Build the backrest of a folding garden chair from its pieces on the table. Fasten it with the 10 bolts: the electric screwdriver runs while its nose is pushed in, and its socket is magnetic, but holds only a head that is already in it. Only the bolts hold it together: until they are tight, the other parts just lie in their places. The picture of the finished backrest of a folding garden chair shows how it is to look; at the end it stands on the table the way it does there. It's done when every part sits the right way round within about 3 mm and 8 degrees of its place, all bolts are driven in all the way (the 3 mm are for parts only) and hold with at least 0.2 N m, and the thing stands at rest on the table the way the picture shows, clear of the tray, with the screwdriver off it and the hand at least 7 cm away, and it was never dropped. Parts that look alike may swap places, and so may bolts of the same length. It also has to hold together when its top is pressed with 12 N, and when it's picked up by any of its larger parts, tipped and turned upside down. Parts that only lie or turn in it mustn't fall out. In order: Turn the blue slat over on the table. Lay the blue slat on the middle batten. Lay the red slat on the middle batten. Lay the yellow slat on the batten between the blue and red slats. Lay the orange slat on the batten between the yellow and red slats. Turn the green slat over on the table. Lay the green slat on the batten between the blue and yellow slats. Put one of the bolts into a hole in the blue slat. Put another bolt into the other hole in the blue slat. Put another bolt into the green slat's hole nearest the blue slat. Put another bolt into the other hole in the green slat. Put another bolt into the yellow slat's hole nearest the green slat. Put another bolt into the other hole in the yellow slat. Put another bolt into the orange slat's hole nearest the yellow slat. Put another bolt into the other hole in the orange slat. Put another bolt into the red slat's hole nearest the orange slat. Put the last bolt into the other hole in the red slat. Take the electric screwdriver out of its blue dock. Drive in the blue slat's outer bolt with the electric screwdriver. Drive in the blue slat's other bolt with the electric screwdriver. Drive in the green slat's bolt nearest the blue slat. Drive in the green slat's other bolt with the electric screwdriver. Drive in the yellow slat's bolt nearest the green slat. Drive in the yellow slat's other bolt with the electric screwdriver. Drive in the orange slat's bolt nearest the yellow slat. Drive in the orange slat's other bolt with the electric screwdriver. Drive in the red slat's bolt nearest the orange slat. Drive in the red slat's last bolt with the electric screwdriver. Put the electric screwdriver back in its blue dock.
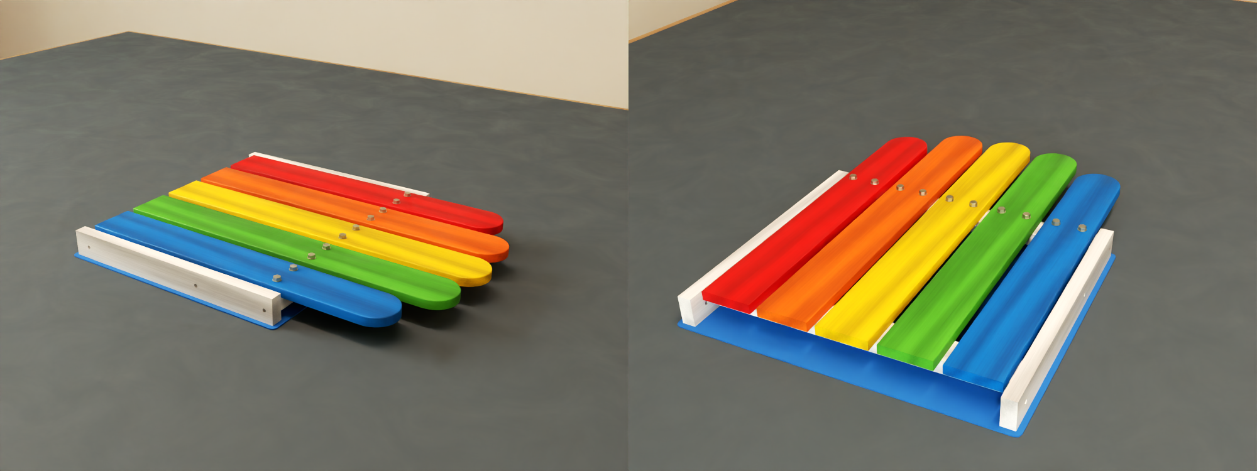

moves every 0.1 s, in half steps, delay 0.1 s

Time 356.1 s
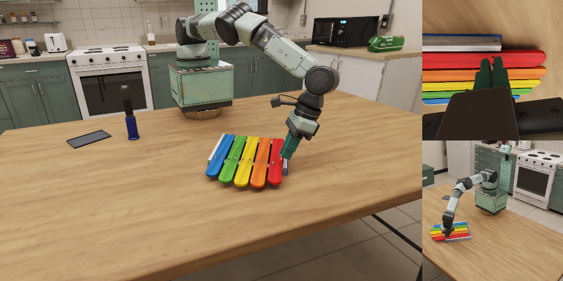C526 R546593415467594500498500400006e515504468

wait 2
R500502500
R502508500500498500500
R504514502
R502512502
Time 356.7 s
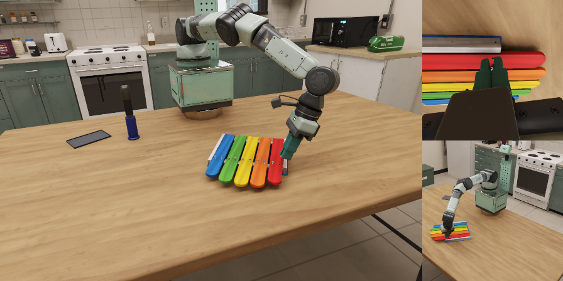C526 R547595415467594500499500400006e515506469

R500508498
R500504498
hold
hold
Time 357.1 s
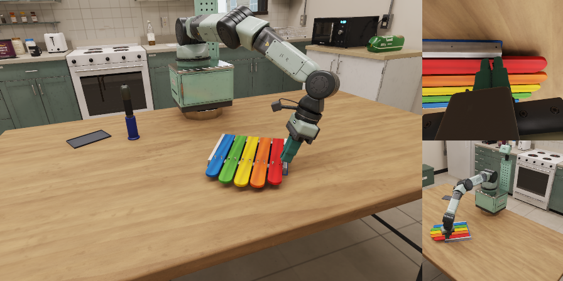C526 R547596415467594500499499400006e515506469

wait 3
R496502500
R494504501
R494504501
R494504501500498500500
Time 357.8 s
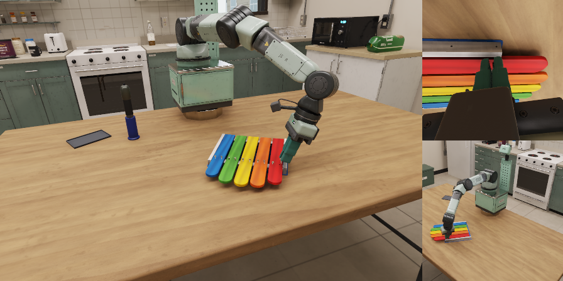C526 R546597415467594500499500400006e515506468

R496504498
R498506498
R498506500
R498506500
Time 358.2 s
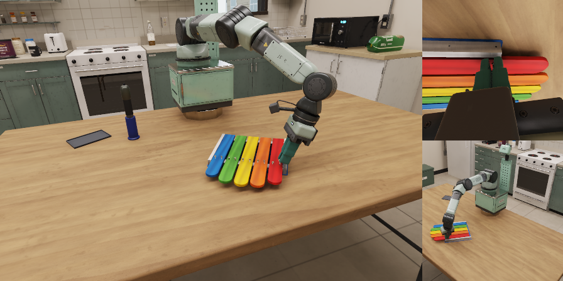C526 R545598415467594500500500400006e514506468

R498506500
R500506500
R500504500
hold
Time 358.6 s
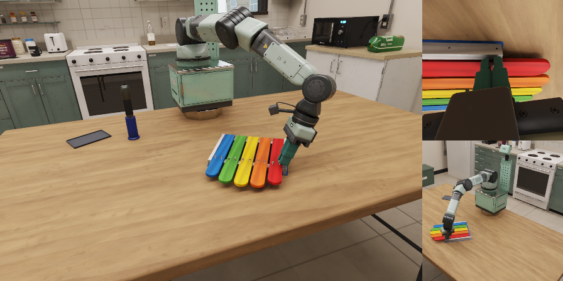C526 R545599415467594500500500400006e514507468

hold
hold
hold
hold
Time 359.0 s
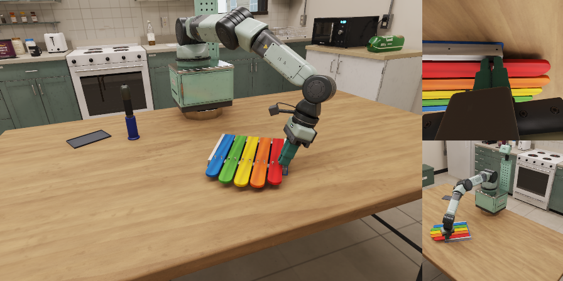C526 R545599415467594500500500400006e514507468

hold
hold
hold
hold
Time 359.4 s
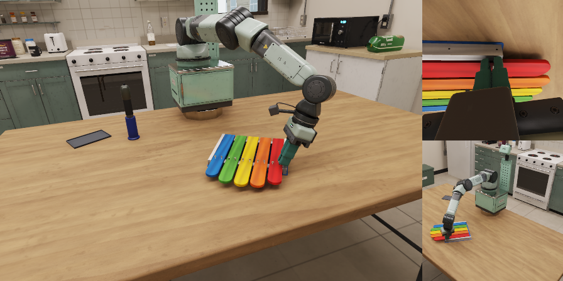C526 R545599415467594500500500400006e514507468

hold
hold
hold
hold
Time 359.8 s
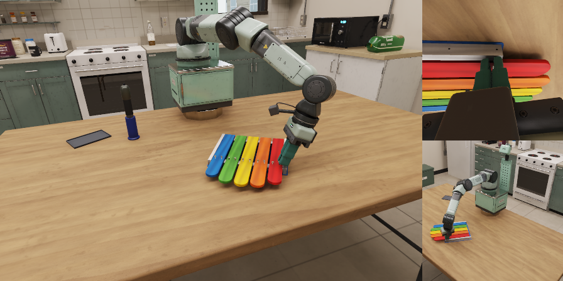C526 R545599415467594500500500400006e514507468

hold
hold
hold
hold
hold
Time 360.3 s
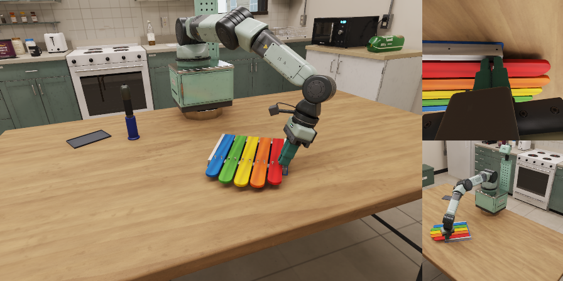C526 R545599415467594500500500400006e514507468

hold
hold
hold
hold
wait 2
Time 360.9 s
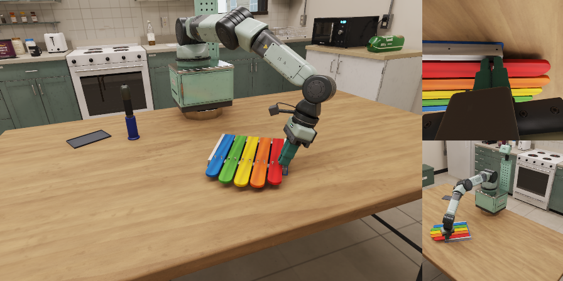C526 R545599415467594500500500400006e514507468

hold
hold
hold
hold
hold
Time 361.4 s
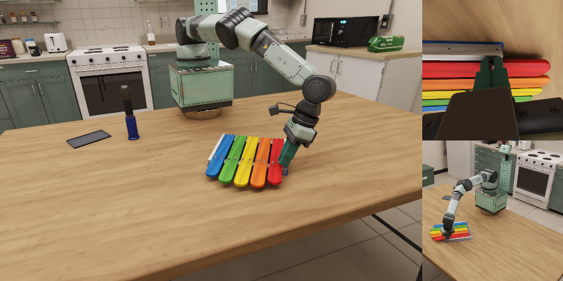C526 R545599415467594500500500400006e514507468

hold
hold
hold
hold
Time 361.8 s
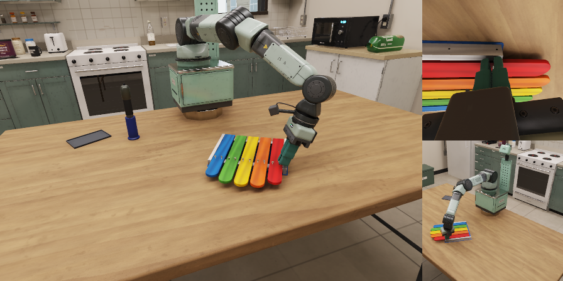C526 R545599415467594500500500400006e514507468

hold
hold
hold
hold
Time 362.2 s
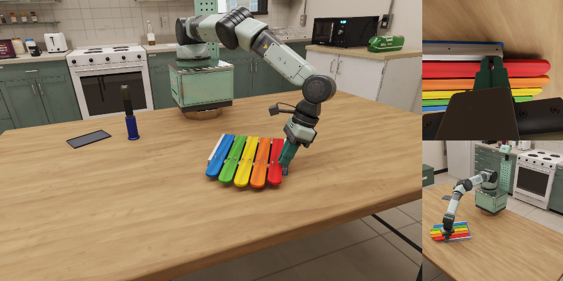C526 R545599415467594500500500400006e514507468

hold
R500500500500500502515
R500500500500500502505
R500502500500500500500
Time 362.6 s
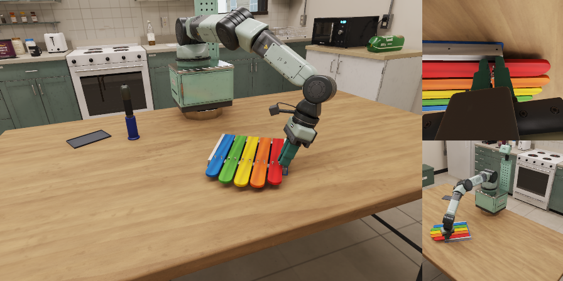C526 R545599415466594500500500400021e515508468

hold
R500500500
hold
R500496500
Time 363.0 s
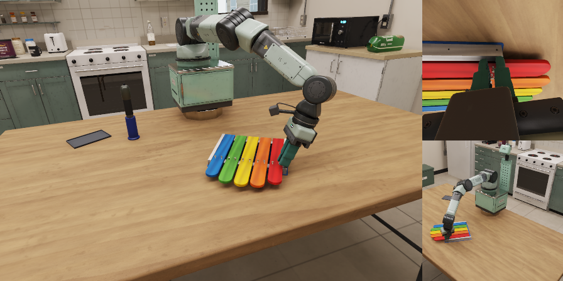C526 R545599415466594500500500400011e515508468

R498486502500502500500
R493472507500504500505e483472493
R485458511500508500500
R475446516500512498512
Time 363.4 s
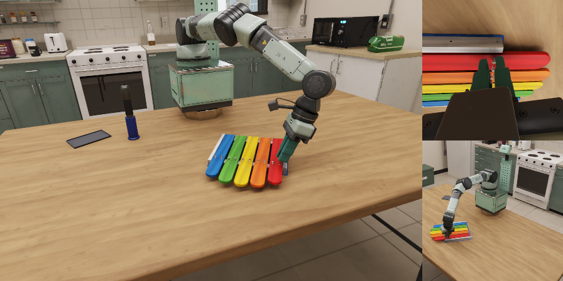C526 R543593416466594501497499400012e511501467

R460438526500518498500
R448432531502522498507
R445430531502524496500
R443428533500526496507
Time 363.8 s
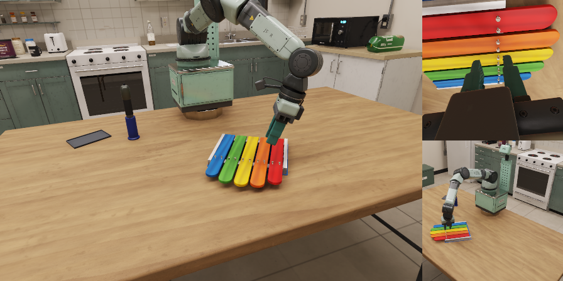C526 R533579422469595505481499402030e500482467

R443426533500526498500
R445426533502524498507
R443428533502524498500e442430525
R443432531500526498507
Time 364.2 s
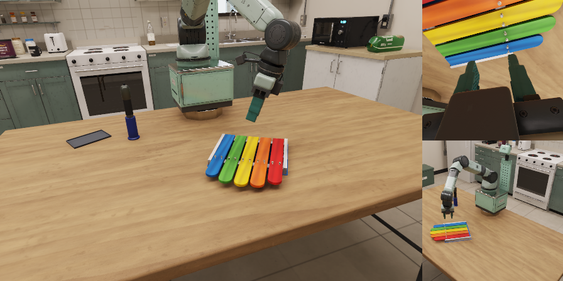C526 R520563430472596510463499407044e488464473

R441428533500526498500
R443428535500524498508
R439436536500526498500
R439450536500530498507
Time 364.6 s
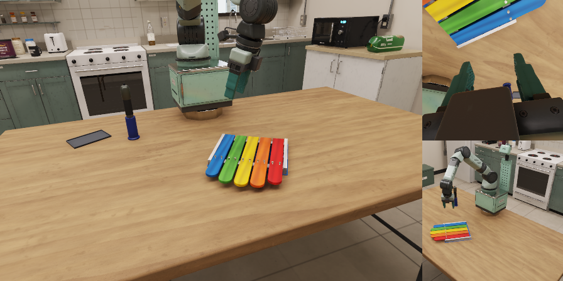C526 R507548437476596514446499416059e477449483

R435464540500532498500
R428474545500532498503
R420484547498534498500
R418492547498534498500
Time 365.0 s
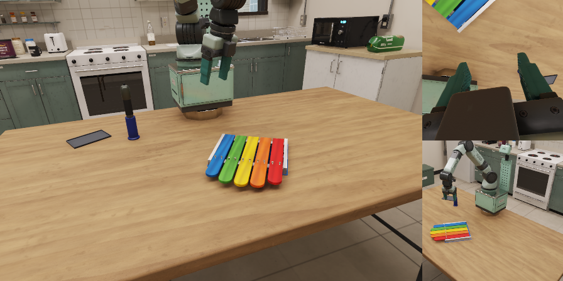C526 R491542447482597518427499432069e468439494

R416498550498536498500e458470550
R418504547498534498500
R418504547498534498500
R420502547498534498504
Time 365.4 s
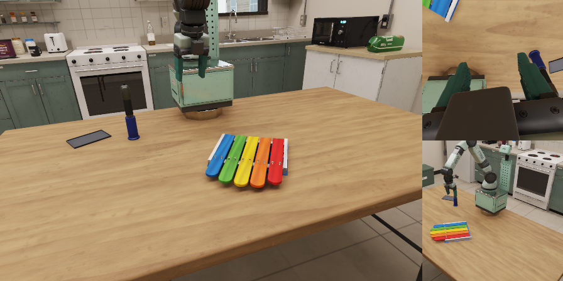C526 R473542458489597520411499454069e460432505

R420502545498536498500
R420500545498536498500
R420498547496534500497
R420498549496534500500
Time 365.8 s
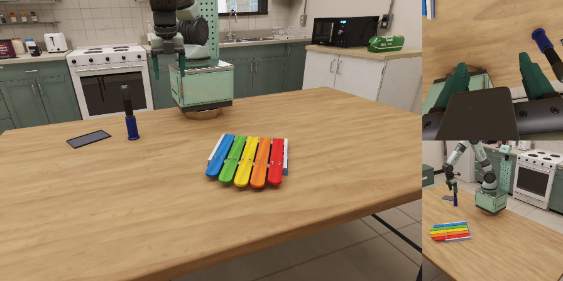C526 R455542468496598519402500480070e456428516

R418500551498534500500
R420502549498534500500
R422500547496534500500
R422500547496534500500
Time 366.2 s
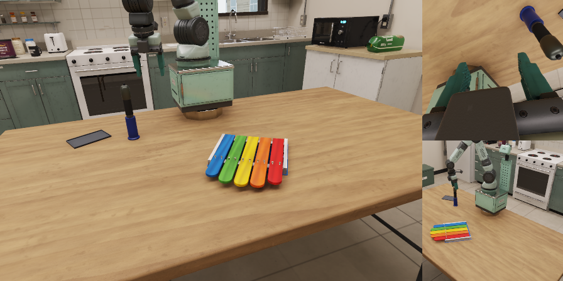C526 R437542479501598517400500506070e453426523

R420500547498536500500
R426502545498534502500
R433504540498530502500
R445506531498524502500
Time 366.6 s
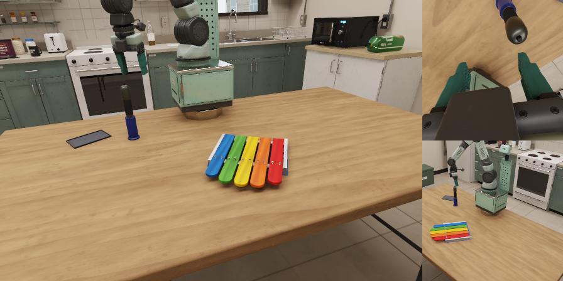C526 R419543489505599514406500534070e449426527

R460504522498516502500
R477502512498510500500
R488500505
hold
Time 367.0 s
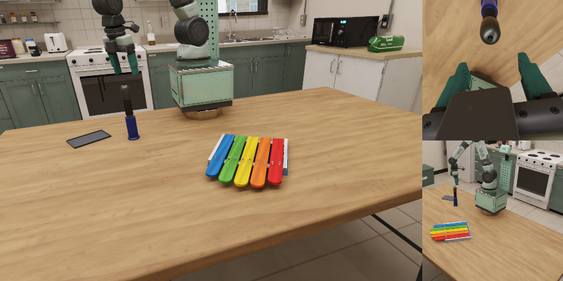C526 R415543492506599513408500540070e447426528

hold
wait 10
R500502500500500500496
R497508492496500502500
R493514485490500505492
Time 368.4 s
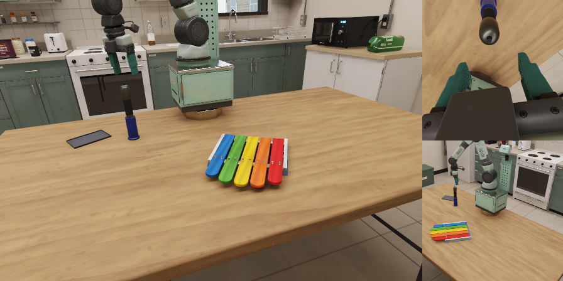C526 R415544491505599512408500540070e447426528

R490524481486500505500
R490534479486500505500
R492542483490500505500e473514488
R493546491492500505500
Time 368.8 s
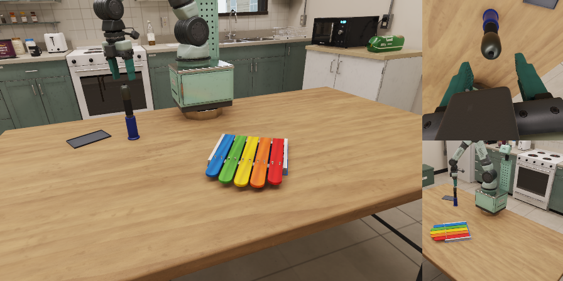C526 R413550487501600503408500540062e443428526

R494550497
R498554498498500500503
R500554498
R498550498498500500497
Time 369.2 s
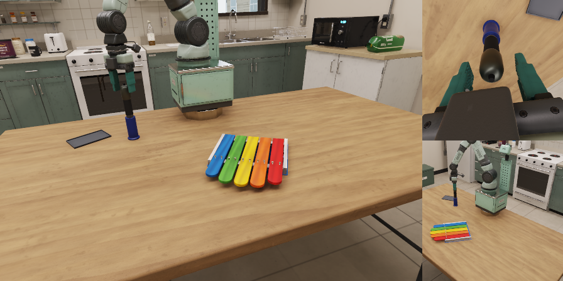C526 R412561486500600501408500540065e435433520

R500542500
R500530502
R500522500
R500516500
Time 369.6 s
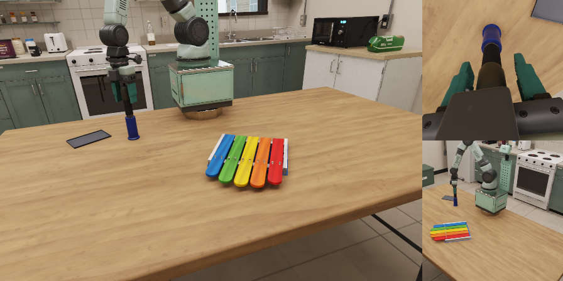C526 R412570486500600500408500540060e431438515

R500510500
R502506500
hold
R502502500
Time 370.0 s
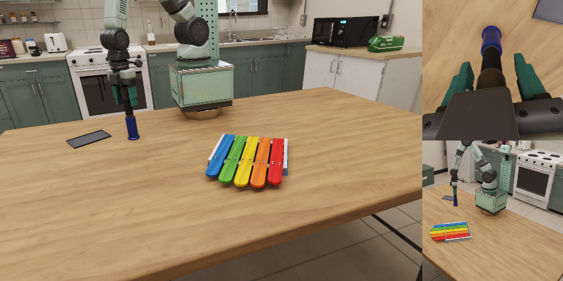C526 R412572486500600500408500540060e431438514

hold
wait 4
R500500500500500500460
R500500500500500500460
R500500500500500500460
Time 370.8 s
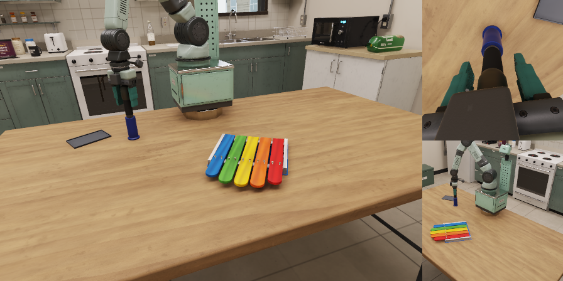C526 R412572486500600500408500540060e431438514

R500500500500500500460
R500500500500500500460
R500500500500500500490
R500500500502500500490
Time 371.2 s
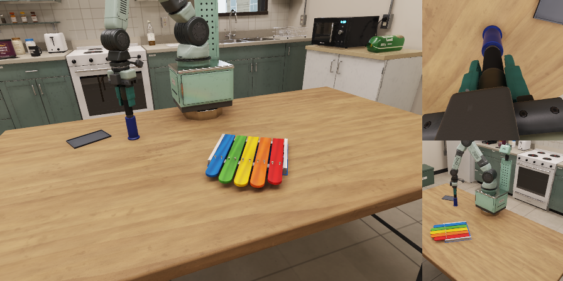C526 R412572486500600500408500540034e431438514

R500494500502500502490
R500484502
R500470502500500500500
R498458500
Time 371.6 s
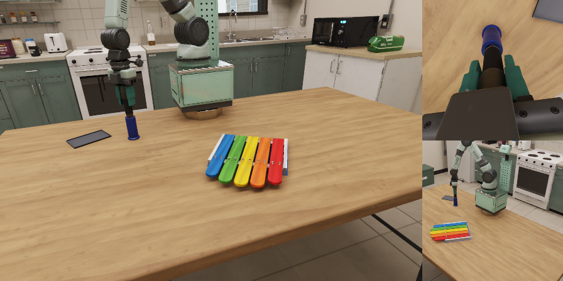C526 R412570486500600501408499540034e433436515

R498448500
R498436500
R500428500
R504428496
